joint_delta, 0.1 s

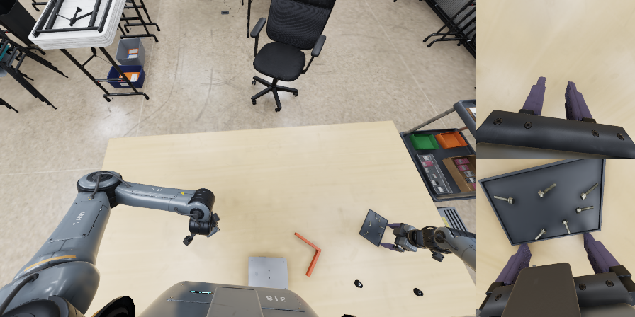R joints 14 79 -72 59 -34 15 19, 192 -731 17, -1 -2 -100, 84 -54 1, 94. L joints 51 32 -101 125 -83 -45 129, 196 117 96, -1 -1 -100, 81 59 -1, 36. Torso joints 521. Base. Camera 215 2 868, 36 2 -93, 7 -100 0

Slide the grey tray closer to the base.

R517499507542484469493499 L501504501501500501497501 B500500500
